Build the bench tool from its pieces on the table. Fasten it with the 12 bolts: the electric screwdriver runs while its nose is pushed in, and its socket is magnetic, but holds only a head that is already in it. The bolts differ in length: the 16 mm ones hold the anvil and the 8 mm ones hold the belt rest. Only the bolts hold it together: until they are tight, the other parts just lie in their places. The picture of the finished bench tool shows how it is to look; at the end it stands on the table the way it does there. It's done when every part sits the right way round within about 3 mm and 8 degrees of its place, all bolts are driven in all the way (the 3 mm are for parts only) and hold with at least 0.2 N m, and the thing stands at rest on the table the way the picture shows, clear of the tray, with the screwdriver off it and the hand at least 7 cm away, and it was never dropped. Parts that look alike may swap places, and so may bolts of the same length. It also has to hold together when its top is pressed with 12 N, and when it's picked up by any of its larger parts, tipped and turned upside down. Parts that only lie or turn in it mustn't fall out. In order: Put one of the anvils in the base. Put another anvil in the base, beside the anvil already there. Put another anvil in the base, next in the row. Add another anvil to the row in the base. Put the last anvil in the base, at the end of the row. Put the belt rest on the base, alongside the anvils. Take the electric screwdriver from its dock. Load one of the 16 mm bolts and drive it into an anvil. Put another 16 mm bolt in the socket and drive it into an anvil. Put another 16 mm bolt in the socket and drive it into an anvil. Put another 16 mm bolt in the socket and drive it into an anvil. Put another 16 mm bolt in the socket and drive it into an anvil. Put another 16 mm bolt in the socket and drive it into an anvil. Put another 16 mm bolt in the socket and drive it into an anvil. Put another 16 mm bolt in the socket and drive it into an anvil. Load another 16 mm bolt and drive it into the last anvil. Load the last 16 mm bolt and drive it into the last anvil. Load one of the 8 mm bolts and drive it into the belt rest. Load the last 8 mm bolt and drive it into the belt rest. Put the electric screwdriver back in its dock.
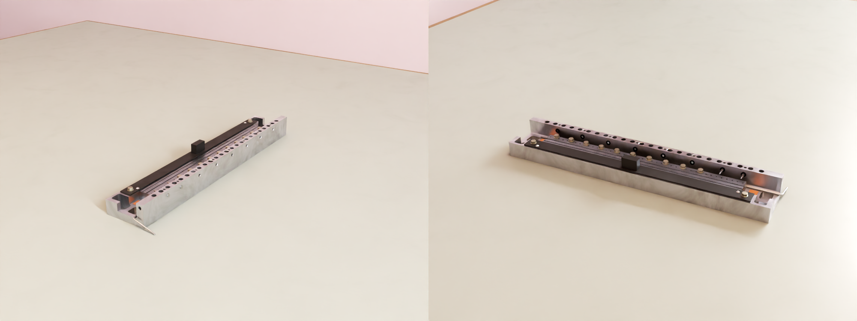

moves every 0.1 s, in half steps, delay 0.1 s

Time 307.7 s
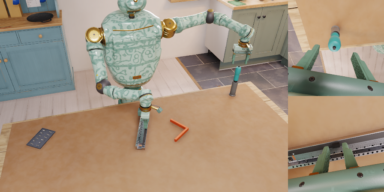C537 R500767535500600500490500401029e437720570 L656714625501600500400500509072e611654681

hold
hold
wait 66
L500502500
L502512501
L504522501500500500503
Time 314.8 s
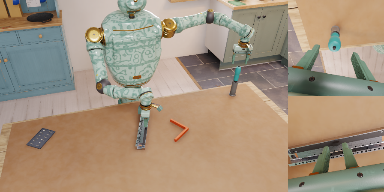C537 R500765535500600500490500401029e437719570 L656715625501600500400501509072e611654681

L504532501
L503540503501500498490
L503540503
L501538504500502500486
L499538502
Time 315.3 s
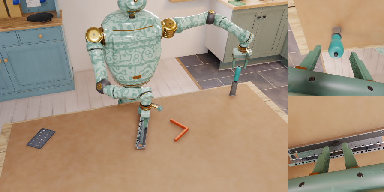C537 R500765535500600500490500401029e437719570 L657724625501600501400501509065e612656680

L498538501500500500495
L500540500
L501538498
L501528498
L500518500
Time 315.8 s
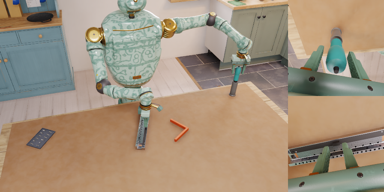C537 R500765535500600500490500401029e437719570 L657735625500600501400500509054e613658678

hold
L499502502500500500503
L500498500500500500460
L498498499500500500460
L498498499498500499460
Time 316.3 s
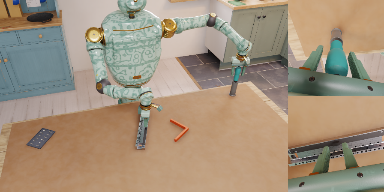C537 R500765535500600500490500401029e437719570 L658737625500600501400500509057e613659677

L499498502500500500460
L499498502500500500500
L500500500500500500490
L500500500500500500490
L500500500501500498490
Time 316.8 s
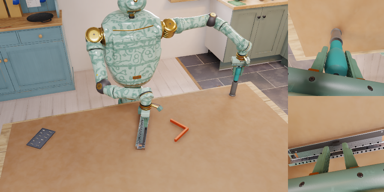C537 R500765535500600500490500401029e437719570 L657737625500600501400500509037e613658677

hold
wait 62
L500498500
L500486500
L500470500
L498452499e497498512
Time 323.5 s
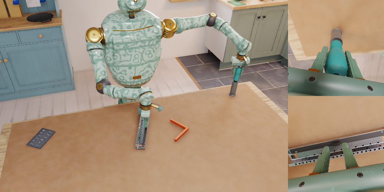C537 R500765535500600500490500401029e437719570 L657736625501600501400501509037e613658677

L498436499
L502430501
L501432502
L499432502
L496430501
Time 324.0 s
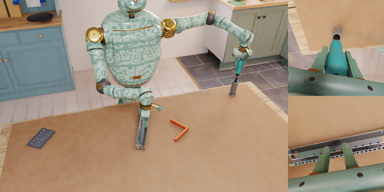C537 R500765535500600500490500401029e437719570 L658721625501600501400501509037e612656680

L495430503
L495432503
L498446501
L501462498
L502480499
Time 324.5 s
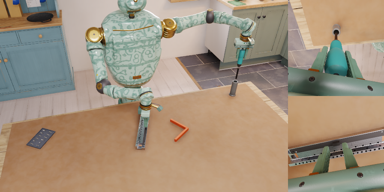C537 R500765535500600500490500401029e437719570 L657704625501600501400501509037e611654682

L500492500
hold
hold
hold
B500495500
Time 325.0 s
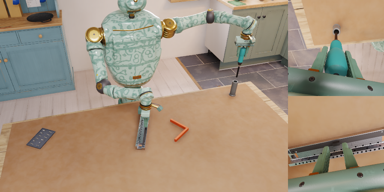C537 R500765535500600500490500401029e437719570 L657701625501600501400501509037e612654681

B500484500
B500470499
B501457499
L492492498 B501449499
L496494499500500500500 B500447499
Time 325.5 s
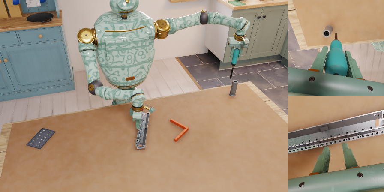C537 R486765531500600500490500401029e425719566 L643701621501600501400501509037e600654677

B500450499
L501498502 B501458499
B501470499
B500485500
hold
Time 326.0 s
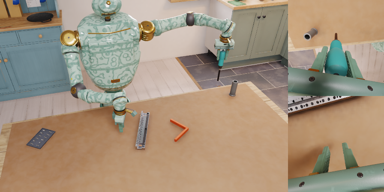C537 R464765525500600500489500401029e402719560 L621701614501600501400501509037e577654670

hold
hold
hold
hold
hold
